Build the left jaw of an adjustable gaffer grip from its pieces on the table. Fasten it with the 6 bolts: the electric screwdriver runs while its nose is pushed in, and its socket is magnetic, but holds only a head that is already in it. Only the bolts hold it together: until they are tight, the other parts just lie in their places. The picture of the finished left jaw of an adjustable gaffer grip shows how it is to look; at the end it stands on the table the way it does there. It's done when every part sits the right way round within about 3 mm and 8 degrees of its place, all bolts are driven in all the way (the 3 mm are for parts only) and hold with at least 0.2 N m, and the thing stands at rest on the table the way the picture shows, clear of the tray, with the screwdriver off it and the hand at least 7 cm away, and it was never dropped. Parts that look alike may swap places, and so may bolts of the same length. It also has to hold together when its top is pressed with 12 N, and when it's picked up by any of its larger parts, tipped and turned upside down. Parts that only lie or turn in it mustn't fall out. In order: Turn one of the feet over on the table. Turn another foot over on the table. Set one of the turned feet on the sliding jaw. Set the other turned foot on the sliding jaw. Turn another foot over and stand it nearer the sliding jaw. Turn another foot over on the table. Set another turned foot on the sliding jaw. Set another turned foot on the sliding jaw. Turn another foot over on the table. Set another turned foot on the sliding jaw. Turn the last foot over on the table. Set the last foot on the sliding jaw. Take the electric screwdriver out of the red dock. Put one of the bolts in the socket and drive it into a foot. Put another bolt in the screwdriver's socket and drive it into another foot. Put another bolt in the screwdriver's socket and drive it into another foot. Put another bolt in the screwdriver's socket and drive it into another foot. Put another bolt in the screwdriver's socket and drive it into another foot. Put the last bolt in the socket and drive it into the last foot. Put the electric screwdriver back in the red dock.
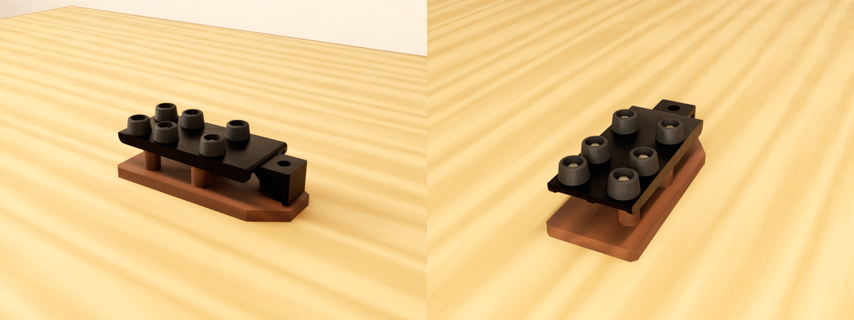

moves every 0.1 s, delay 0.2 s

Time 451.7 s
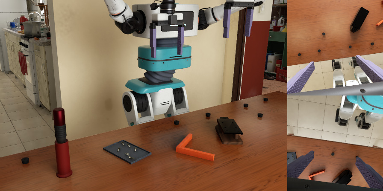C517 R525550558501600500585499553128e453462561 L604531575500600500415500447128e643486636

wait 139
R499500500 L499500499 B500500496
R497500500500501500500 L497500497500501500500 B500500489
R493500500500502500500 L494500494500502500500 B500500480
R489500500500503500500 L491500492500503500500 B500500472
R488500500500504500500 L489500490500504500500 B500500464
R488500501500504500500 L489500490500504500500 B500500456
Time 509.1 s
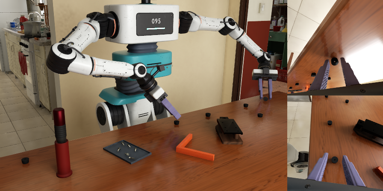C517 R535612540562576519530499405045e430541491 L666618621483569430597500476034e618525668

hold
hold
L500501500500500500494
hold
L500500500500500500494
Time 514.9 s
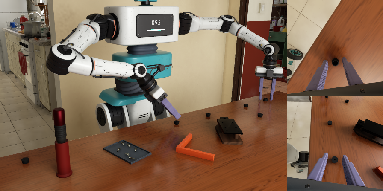C517 R535612540562576519530500405045e430542491 L666619622500600500597500474044e617522670

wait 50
R500504500
R501509500501501500500
R501511500
R502512500
R501512500
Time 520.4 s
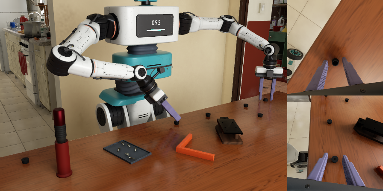C517 R536615540562576519529500404045e430544492 L666619622500600500597500474044e617522670

R501510501
R501506500
hold
hold
R499500500500500500494
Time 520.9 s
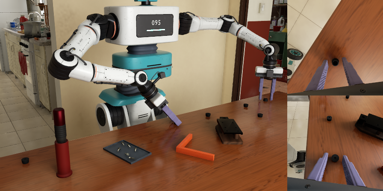C517 R536619540562576519529500404045e431547493 L666619622500600500597500474044e617522670

hold
hold
hold
R500500500500500500494
hold
R500500500500500500494
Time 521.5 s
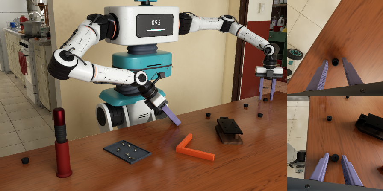C517 R536619540562576519529500404033e431547493 L666619622500600500597500474044e617522670

hold
R500500500500500500494
hold
R500500500500500500494
hold
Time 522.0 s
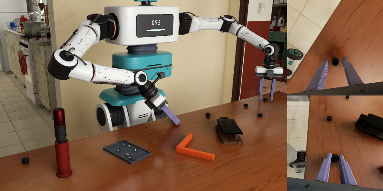C517 R536619540562576519529500404022e431547493 L666619622500600500597500474044e617522670

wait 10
R500499500499500502500
R499496501497500508500
R497495501495500516500e537487488
R495498501493500525500
R493501501491500531500
R492501501489500534500
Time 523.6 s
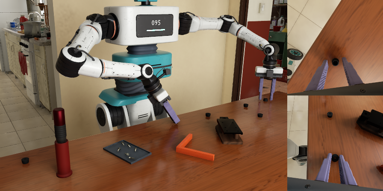C517 R535618540543589513529501404022e446542488 L666619622500600500597500474044e617522670

R491500502489500534500
R491499502489499534500
R492499502490499534500
R492500502490500533500
R493500502490500531500
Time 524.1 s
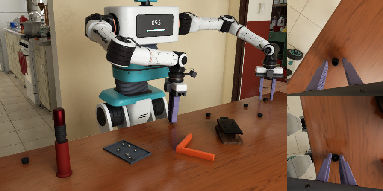C517 R530618541481598495529501404022e488536497 L666619622500600500597500474044e617522670

R493500502491500528500e547500542
R495500501493500521500e536497537
R498503500495500512500
R499505500498500505514 L500500500
R499503500500500501512
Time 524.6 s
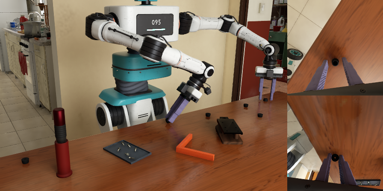C517 R527619542439578483528501404022e510537516 L666619622500600500597500474044e617521670

R499503500500500499500
hold
hold
hold
hold
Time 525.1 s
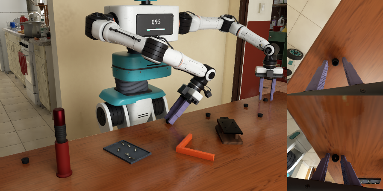C517 R526620542439577482529501404034e510538517 L666619622500600500597500474044e617521670

hold
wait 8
R500500500501500495500
R500500500504500488500
R500500499506500480500
R500500499508500474500
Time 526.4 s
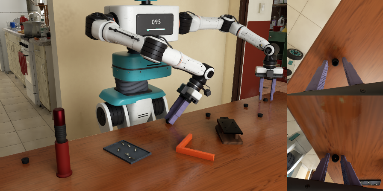C517 R526620542446582484529500404034e507536512 L666619622500600500597500474044e617521670

R500500500510500470500
R500500500510500469500
R501499501510500469500
R501499501510500469500
R500499501510500469500
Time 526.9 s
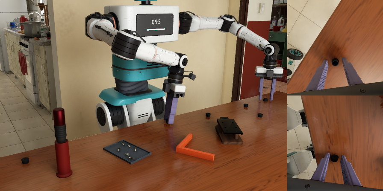C517 R527619542499600499529500404034e478531491 L666619622500600500597500474044e617521670

R500499501510500469500
R500498501510500469500
R500498500510500469500
R499499500508500474500
R499500500506499481500e451513520
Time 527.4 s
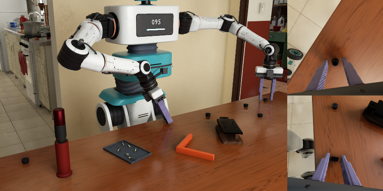C517 R528618542554582517529500404034e432540490 L666619622500600500597500474044e617521670

R500500499503500488500
hold
R500500499500500499500
hold
hold
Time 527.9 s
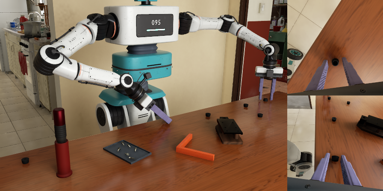C517 R527618542569569521529500404034e418543496 L666619622500600500597500474044e617522670

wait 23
R500501500
R500503500500498500500
R500503501500497500494
R500502501
hold
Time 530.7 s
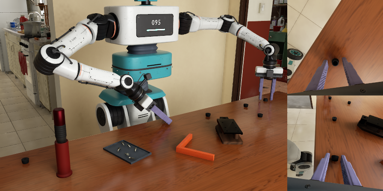C517 R527619542569569522531500405034e419543496 L666619622500600500597500474044e617522670

hold
R500500499500500500494
hold
R500500500500500500494
R500500500
